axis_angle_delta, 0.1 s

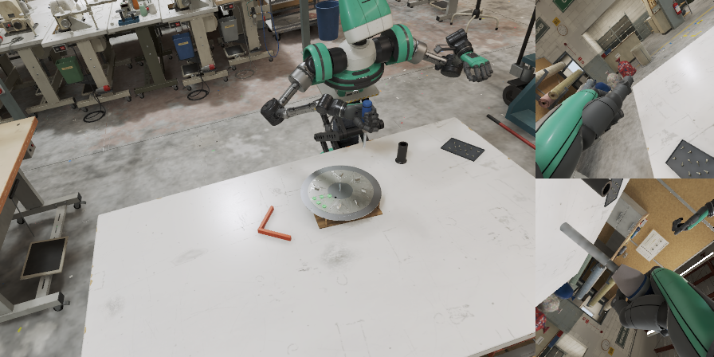R 627 -184 268, 98 17 -9, -18 97 -15, 0, tips 35 64 103, 19 35 71, 5 35 72, -9 30 68, -20 29 66. L 531 291 269, 42 0 -91, -91 1 -42, 0, tips 64 -96 80, 22 -54 80, 5 -55 84, -12 -51 79, -29 -48 69. Base. Camera 1638 -773 1064, -75 12 -66, 26 96 -13

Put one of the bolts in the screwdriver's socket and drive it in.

right position: 0.0 0.1 0.1; rotation: -0.21 0.97 0.08 0.3; thumb: -0.3 1.0 -0.6; index: 0.0 0.9 -1.5; middle: 0.0 0.6 -2.0; ring: -0.1 0.9 -2.1; little: 0.1 1.0 -2.2
left position: 0.0 0.1 0.0; thumb: 0.0 0.0 0.0; index: 0.0 0.0 0.0; middle: 0.0 0.0 0.0; ring: 0.0 0.0 0.0; little: 0.0 0.0 0.0
base: 2.9 -0.1 0.0
